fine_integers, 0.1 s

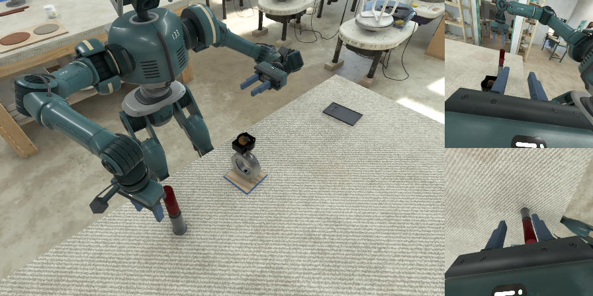R 572 -331 249, -1 1 -100, -93 -37 0, 53. L 428 131 316, 0 -100 -9, -100 0 0, 40. Base. Camera 975 -386 836, -56 40 -73, 63 78 -5
57195,-33137,24931,-26024,17564,145,5348,42821,13116,31618,12715,-12768,11632,3996,0,0,0

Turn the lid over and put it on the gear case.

57822,-36408,22762,-26286,17245,12,5598,42814,13107,31610,12713,-12770,11630,3996,-1,18,0
